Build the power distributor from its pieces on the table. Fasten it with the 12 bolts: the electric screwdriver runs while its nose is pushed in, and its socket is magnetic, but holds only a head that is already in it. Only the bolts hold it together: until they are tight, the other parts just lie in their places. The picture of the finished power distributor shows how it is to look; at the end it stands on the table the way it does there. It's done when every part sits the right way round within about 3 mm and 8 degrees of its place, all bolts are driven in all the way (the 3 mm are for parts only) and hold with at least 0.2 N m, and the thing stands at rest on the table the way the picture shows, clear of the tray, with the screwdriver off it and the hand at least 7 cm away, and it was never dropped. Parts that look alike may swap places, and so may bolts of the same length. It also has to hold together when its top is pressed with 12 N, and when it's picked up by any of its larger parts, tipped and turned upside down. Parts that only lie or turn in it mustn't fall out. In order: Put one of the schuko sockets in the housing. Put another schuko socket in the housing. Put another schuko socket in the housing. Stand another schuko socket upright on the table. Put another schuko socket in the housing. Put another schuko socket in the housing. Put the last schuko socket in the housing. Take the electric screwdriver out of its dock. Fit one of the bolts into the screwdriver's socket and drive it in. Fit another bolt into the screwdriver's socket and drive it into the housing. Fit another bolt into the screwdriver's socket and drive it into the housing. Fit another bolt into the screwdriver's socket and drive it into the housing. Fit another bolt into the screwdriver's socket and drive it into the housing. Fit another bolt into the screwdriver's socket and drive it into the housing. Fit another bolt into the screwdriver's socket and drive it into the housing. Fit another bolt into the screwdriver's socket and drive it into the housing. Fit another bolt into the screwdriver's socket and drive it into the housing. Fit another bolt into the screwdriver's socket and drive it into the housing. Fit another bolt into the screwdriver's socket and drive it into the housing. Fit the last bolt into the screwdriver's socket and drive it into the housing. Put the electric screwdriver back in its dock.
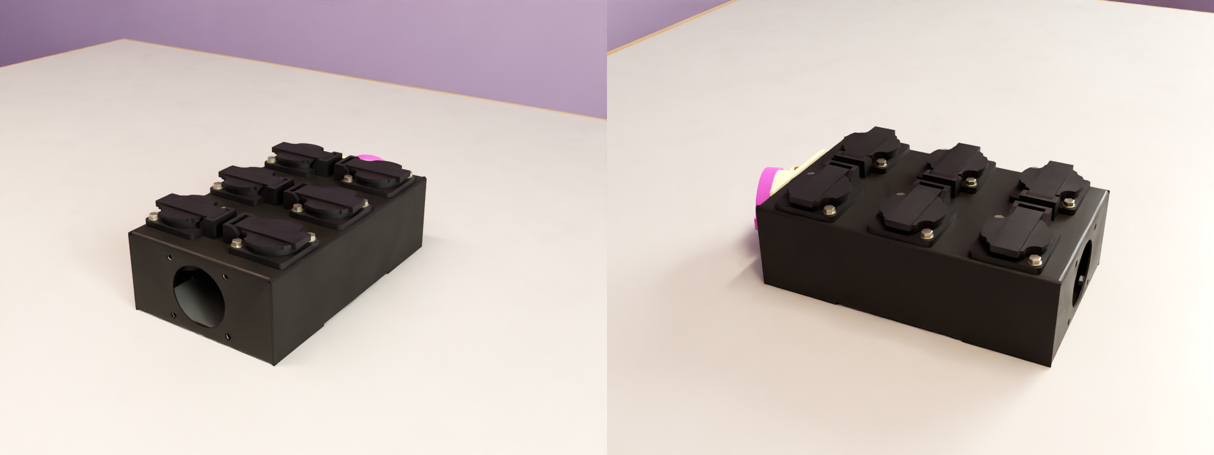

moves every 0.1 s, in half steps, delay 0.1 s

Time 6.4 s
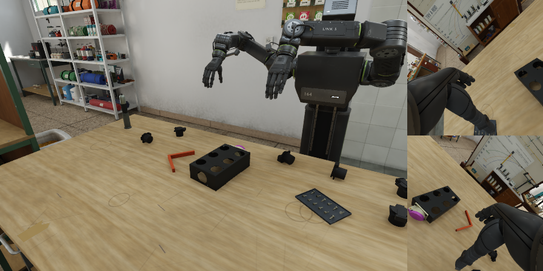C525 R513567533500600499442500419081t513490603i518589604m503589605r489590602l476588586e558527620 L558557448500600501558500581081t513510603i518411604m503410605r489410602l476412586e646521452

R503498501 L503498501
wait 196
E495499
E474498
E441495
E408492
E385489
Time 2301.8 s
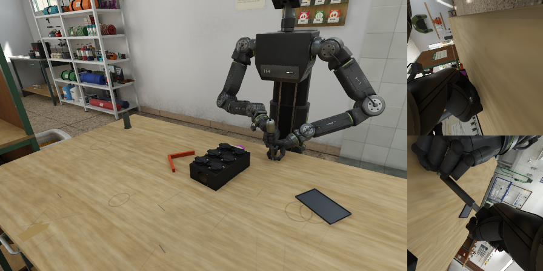C525 R562619468461542418592514463000t529554586i517531558m505526562r493523559l482523558e531604580 L573646485451554432581501442000t515467590i516456592m506462553r491464547l482465543e681595505

R502500503
hold
hold
R500500503
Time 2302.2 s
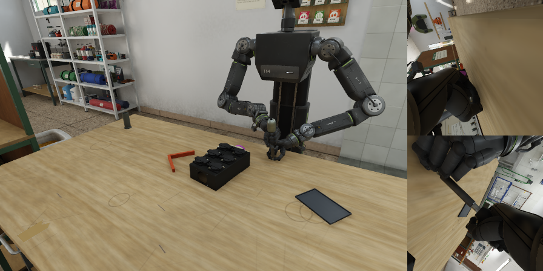C525 R562619468461541417592514463000t529554586i517531558m505526562r493523559l482523558e532604580 L572646485451554432581501442000t515467590i516456592m506462553r491464547l482465543e681595505

hold
hold
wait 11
Lt501493496
hold
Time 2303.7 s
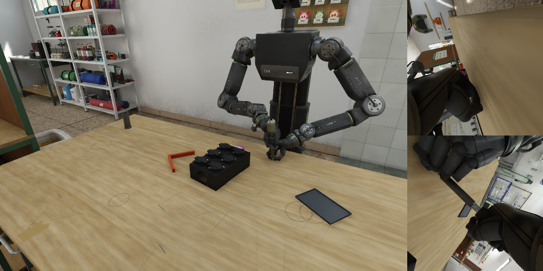C525 R562620468461541417592514463000t529554586i517531558m505526562r493523559l482523558e532604580 L572646485451554432581501442000t515467590i516456592m506462553r491464547l482465543e681595505

hold
hold
hold
hold
hold
hold
hold
hold
Ri501507488
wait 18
Ri500507488
hold
hold
hold
hold
Rm500513487
hold
hold
hold
hold
hold
hold
hold
hold
hold
hold
hold
hold
hold
hold
hold
hold
Rm499513487
hold
hold
hold
hold
hold
hold
hold
hold
hold
Rm500513487
hold
hold
R502498503
R501500504
hold
R501500504
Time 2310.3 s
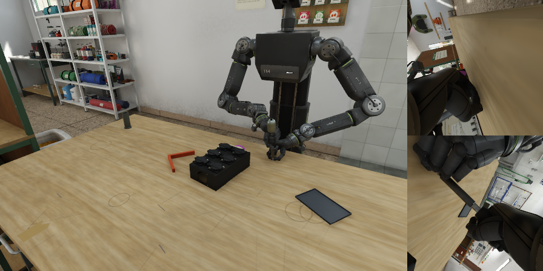C525 R562620468461541417592514463000t529554586i517531558m505526562r493523559l482523558e532604580 L573646485451554432581501442000t515467590i516456592m506462553r491464547l482465543e681595505

R501500504
hold
R500500503
R500500503
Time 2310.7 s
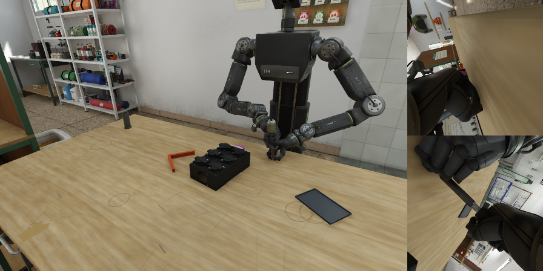C525 R562620468461541417592514463000t529554586i517531558m505526562r493523559l482523558e532604581 L573646485451554432581501442000t515467590i516456592m506462553r491464547l482465543e681595505

R501502502
R501502502
R501502502
R500502503
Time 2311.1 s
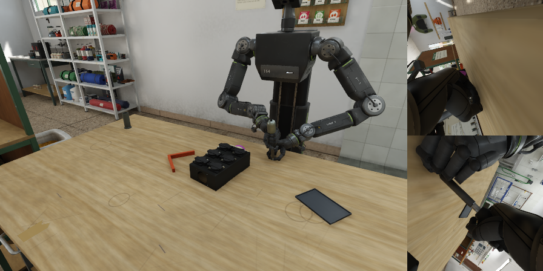C525 R562621468461541418592514463000t529554586i517531558m505526562r493523559l482523558e532605581 L573646485451554432581501442000t515467590i516456592m506462553r491464547l482465543e681595505

hold
R501500504
hold
R500500503
R501500502i501507488
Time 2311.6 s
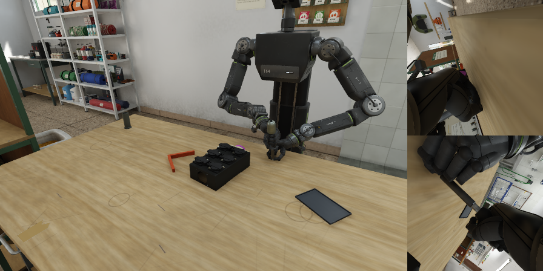C525 R562621468461541418592514463000t530554586i517531558m505526562r493523559l482523558e532605581 L573646485451554431581501442000t515467590i516456592m506462553r491464547l482465543e681595505

R502500503
hold
R504500505
R502500506
R499500506
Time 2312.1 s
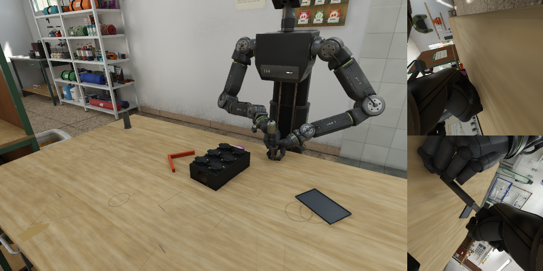C525 R563621468461541418592514464000t530554586i517530558m505526562r493523559l482523558e532605581 L573646485451554432581501442000t515467590i516456592m506462553r491464547l482465543e681595505

Lt501494497
R497500502
hold
R498502501
hold
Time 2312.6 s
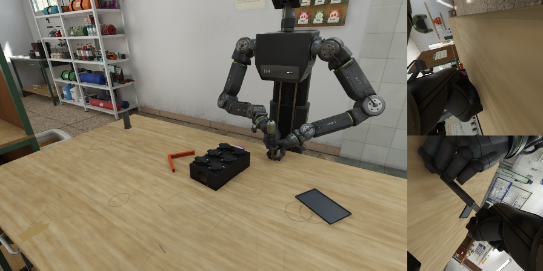C525 R562621468461541418592513463000t530554586i517531558m505526562r493523559l482523558e532604581 L573646485451554431581501442000t515467590i516456592m506462553r491464547l482465543e681595505

R501500502
R503500500
R504500502
hold
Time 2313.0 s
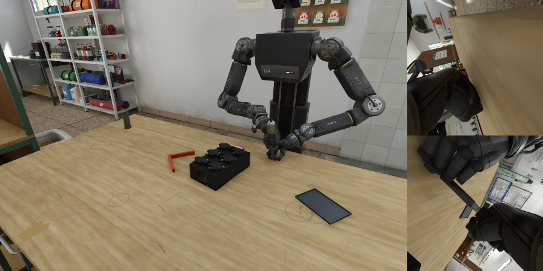C525 R562622468461542418592514463000t530554586i517530558m505526562r493523559l482523558e532604580 L573646485451554431581501442000t515467590i516456592m506462553r491464547l482465543e681595505

R502500506
hold
R501502504i500507488
R501502504m499513487
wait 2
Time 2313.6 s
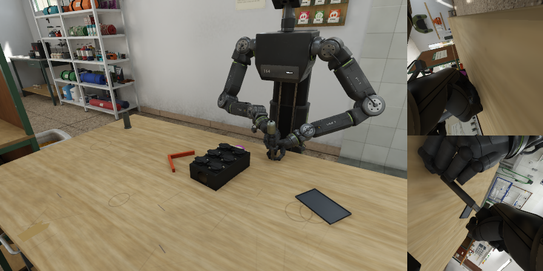C525 R563622468461541418592514463000t529554586i517531558m504526562r493523559l482523558e532604581 L573646485451554431581501442000t515467590i516456592m506462553r491464547l482465543e681595505

R501498504
hold
hold
hold
Rm500513487
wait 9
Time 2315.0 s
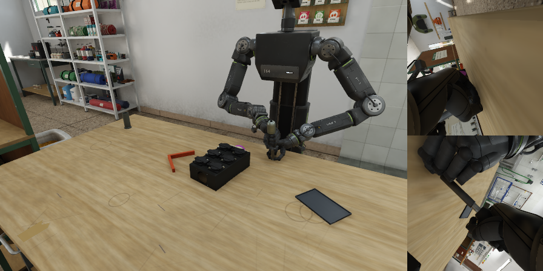C525 R563621468461541418592514463000t530554586i517531558m505526562r493523559l482523558e532605581 L573646485451554431581501442000t515467590i516456592m506462553r491464547l482465543e681595505

hold
hold
hold
hold
hold
Ri501507488
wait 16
Ri500507488
hold
Rr498514487 Lt500494496
hold
hold
hold
Rm500513488
hold
Rr498514486
hold
hold
hold
Rm500513487
hold
hold
hold
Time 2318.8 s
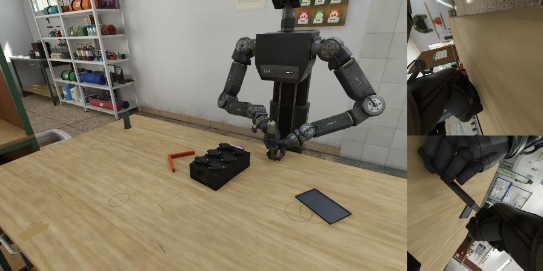C525 R562621468461541418592514463000t529554586i517531558m505526562r493523559l482523558e532605581 L573646485451553431581501442000t515467590i516456592m506462553r491464547l482465543e681595505

hold
hold
hold
Rr499514486
Ri501507488
hold
hold
hold
Rm499513487
Rr498514486
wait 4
Lt500494497
Lt500497499i500503499
R501498504 Lt500501500i500500501
Li500499500
Ri500507488 Lt500502500i500498500
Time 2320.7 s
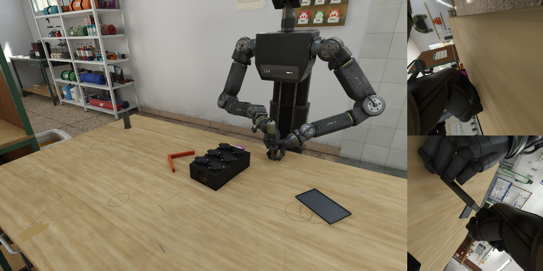C525 R563621468461541418592514463000t529554586i517531558m504526562r493523559l482523558e532605581 L573646485451553431581501442000t515468590i516456592m506462553r491464547l482465543e682595505

Lt500503500i500497500
Rm500513487 Lt500502500
Lt500500499i499498500
Lt500498500
R501498504 Lt500502500i499494500m500501502r500500501l500500501
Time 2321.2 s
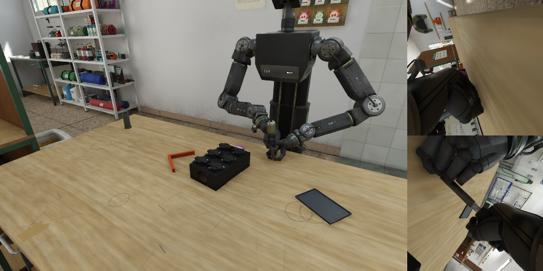C525 R563621468461541418592514463000t529554586i517531558m505526562r493523559l482523558e532605581 L573646485451554431581501442000t515469590i515453592m506462553r491464547l482465543e681595505

R502496503 Li499495500m500500505r500502505l500500503
R502492503 Lt500504500m500500505r500501503l500501503
R501486502 Li500499500m500500505r500502505l501502505
R499478498l499511478 Lm500501504r500501504l501502503
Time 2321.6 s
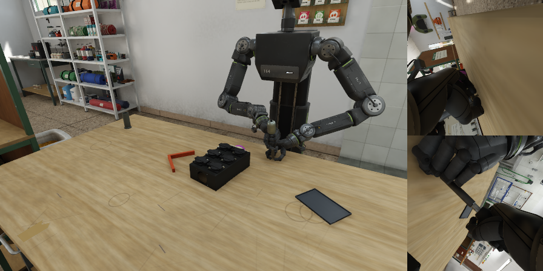C525 R563620468461541418592514463000t529554586i517531558m505526562r493523559l482523558e532605581 L572646485451554431581501442005t515472590i515448592m506463559r492466552l482466547e681595505

R498474497 Lm500500502r500501504
R492468493 L502488506m500500502l500500501
R488462487 L506474511l500500502
R476450485498504501500 L512464513503498498500
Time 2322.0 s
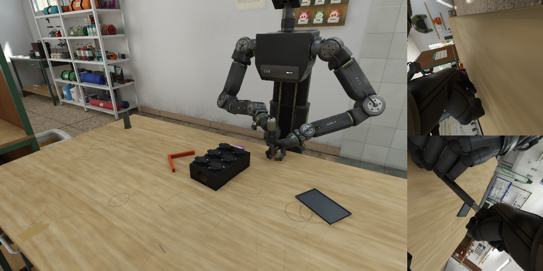C525 R561615467461541418592514463000t529554586i517531558m505526562r493523559l482523558e530603579 L573644485451554432581501442005t515473590i515448592m506463561r492466555l482467549e682594505

R470444490495510504500 L517462510508496494500m500500501
R458434507490522510500e518510507 L523468498520492487500
R443430527483536518500r498514486 L532476483537486475500
R433424540479548523500 L539484469552480469500m500500501
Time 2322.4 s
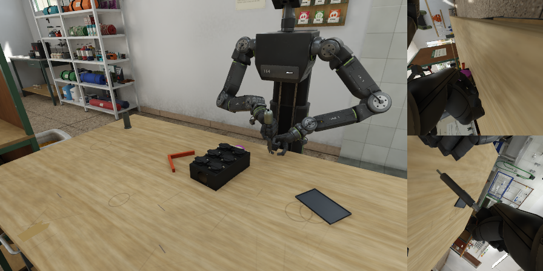C525 R553604468448533421585517451000t529554586i517531558m505526562r493523559l482523558e532604579 L577639485460567437585501447005t515473590i515448592m506463562r492466555l482467550e685588498

R427424546479554526500e544524532 L546488461561476465500
R434432542481550524500e528516521 L551492457565476464500
R446446535486540521500e510506510 L552494456568476464500
R465464523491526514500l499512479 L551494455571476468500
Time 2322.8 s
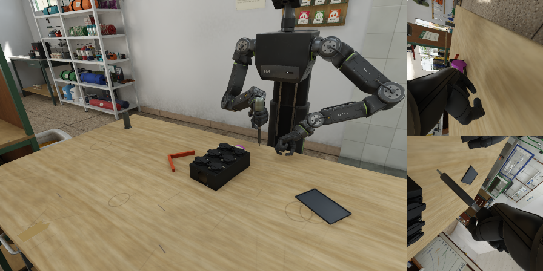C525 R542593474426517435567520429000t529554586i517531558m505526562r493523559l482523558e536607583 L587639478483591463591501459005t515473590i515448592m506463562r492466555l482467550e684574484

Re500500500 L549494456570474470500
L543492461562476476500
R499496506498504501500 L533494468550482483500
L520494480534488489500
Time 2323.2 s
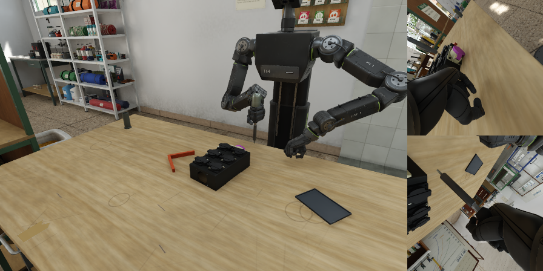C525 R541592475423514438564521426000t529554586i517531558m505526562r493523559l482523558e537607583 L594639473499600495596500471005t515473590i515448592m506463562r492466555l482467550e683565477

hold
hold
hold
hold
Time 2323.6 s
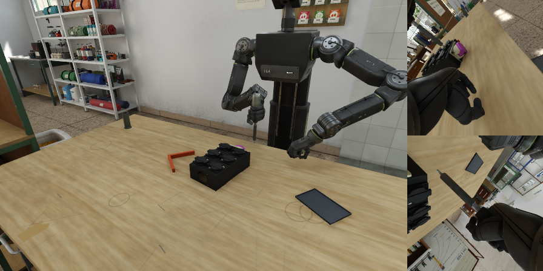C525 R541592475422514438563521425000t529554586i517531558m505526562r493523559l483523558e537607584 L595639472500600501596500473005t515473590i515448592m506463562r492466555l482467550e683565477

hold
Ri501507488
hold
hold
hold
hold
hold
hold
Rm499513488
L501498502
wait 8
Rl499511480
hold
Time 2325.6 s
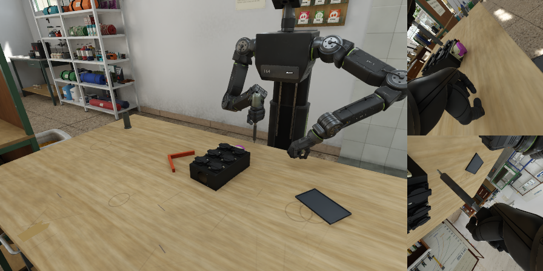C525 R541592475422514438563521425000t529554586i517531558m504526562r493523559l482523558e537607584 L595639472500600501596500473005t515473590i515448592m506463562r492466555l482467550e683565477

Rm500513487
hold
hold
Ri500507489
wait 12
Rm499513487l498511480
hold
hold
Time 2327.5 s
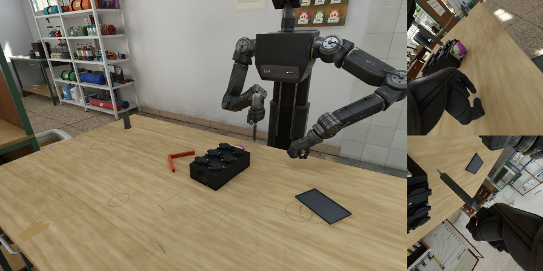C525 R541592475422514438563521425000t529554586i516531558m504526562r493523559l482523558e537607584 L595639472500600501596500473005t515473590i515448592m506463562r492466555l482467550e683565477

hold
hold
hold
Rl499512480
hold
hold
hold
Rl499511479
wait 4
Ri501507488
Rm500513487
Rl500512479
hold
hold
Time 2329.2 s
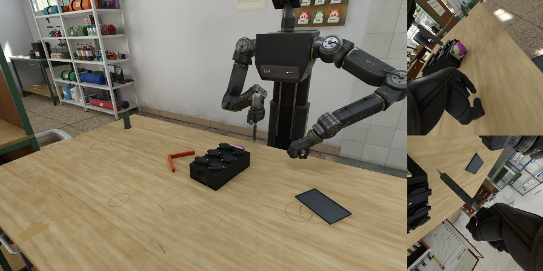C525 R541592475422514438563521425000t529554586i517531558m505526562r493523559l483523558e537607584 L595639472500600501596500473005t515473590i515448592m506463562r492466555l482467550e683565477

hold
hold
hold
hold
Rl498511479
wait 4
R500498503
R494498489500500507500
R485498474500502517500
R477498459499502526500
R474500455500504530500
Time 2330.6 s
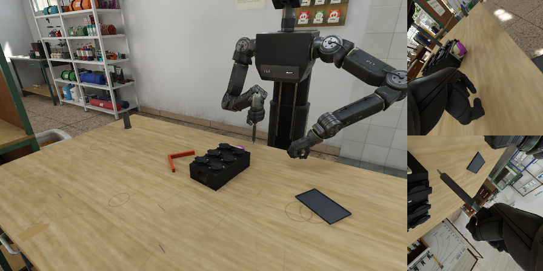C525 R539592472421507439561526425000t529554586i517531558m505526562r493523559l482523558e536606581 L595639472500600501596500473005t515473590i515448592m506463562r492466555l482467550e683565477

R479510466499502523500
R488520481501502514500
R496522495
R501516502l499512479
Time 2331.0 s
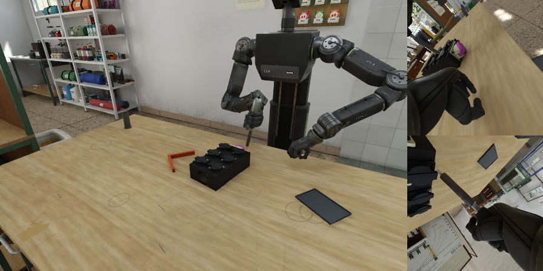C525 R536594467420499440556532424000t529554586i517531558m505526562r493523559l482523558e536605578 L595639472500600501596500473005t515473590i515448592m506463562r492466555l482467550e683565477

hold
R501502504
hold
Ri500507489
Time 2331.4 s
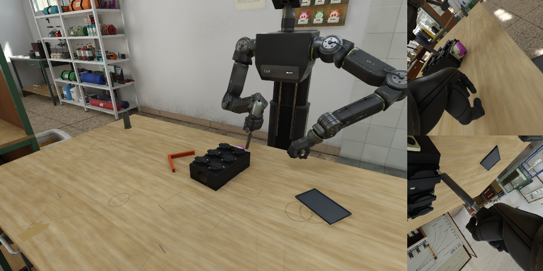C525 R536596467420498440556533424000t529554586i517531558m505526562r493523559l482523558e537606578 L595639472500600501596500473005t515473590i515448592m506463562r492466555l482467550e683565477

R500498503
Rm499513488
R500498503
Rr499514486
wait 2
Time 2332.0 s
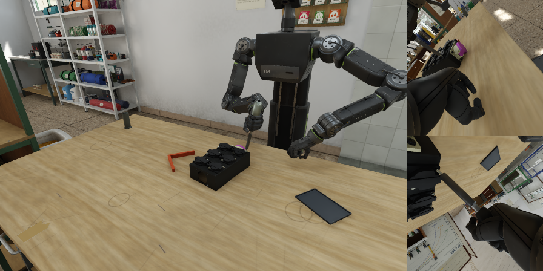C525 R536596467420498440556533424000t529554586i517531558m505526562r493523559l482523558e537606578 L595639472500600501596500473005t515473590i515448592m506463562r492466555l482467550e683565477

hold
Rr498514486
Rm500513487
hold
hold
hold
hold
hold
hold
hold
hold
Ri501507488
hold
Rr498514486
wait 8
Ri500507488
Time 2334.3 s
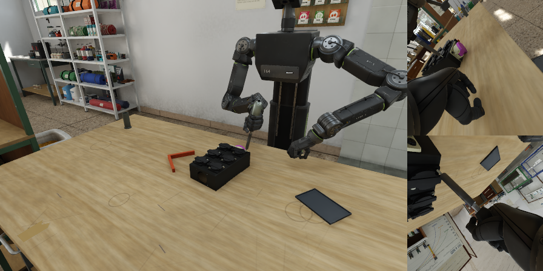C525 R536596467420498440556533424000t529554586i517531558m505526562r493523559l482523558e537606578 L595639472500600501596500473005t515473590i515448592m506463562r492466555l482467550e683565477

hold
hold
hold
hold
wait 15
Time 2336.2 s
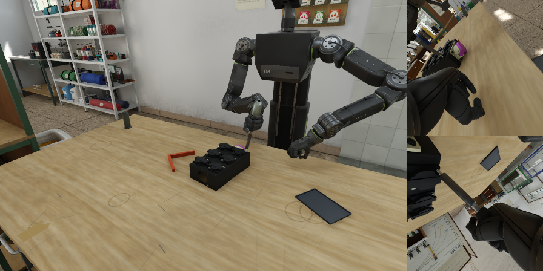C525 R536596467420498440556533424000t529554586i517531558m505526562r493523559l482523558e537606578 L595639472500600501596500473005t515473590i515448592m506463562r492466555l482467550e683565477

hold
hold
hold
hold
Ri501507488
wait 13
Rm499513487
hold
Ri500507488
hold
hold
hold
hold
hold
hold
hold
hold
Rm500513487
hold
hold
hold
hold
hold
hold
hold
hold
hold
hold
hold
hold
